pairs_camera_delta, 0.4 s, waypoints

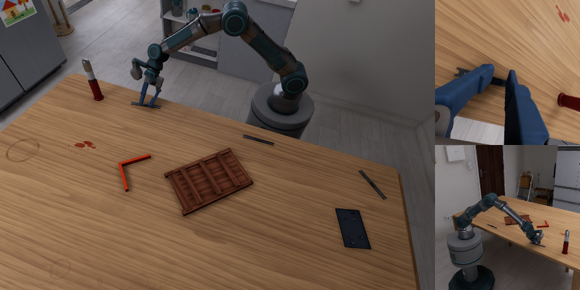R -367 -210 1210, -40 85 34, -91 -33 -24, 27. Base. Camera 887, 9 -61 -79

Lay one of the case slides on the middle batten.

position x=+1 y=+4 z=+5 rotation rx=+0.6 ry=+0.4 rz=+0.6 grip=-4 | base forward=+0 left=+0 turn_left=+0.0
